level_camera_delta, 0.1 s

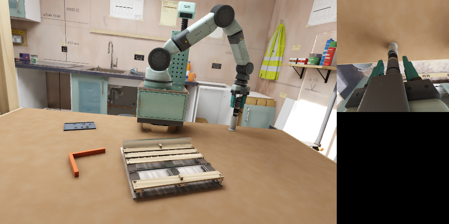R 445 241 1145, 1 100 -1, -98 0 -18, 54. Camera 1160, 3 27 96, 99 -11 0

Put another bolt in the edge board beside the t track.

R500469500500500500500
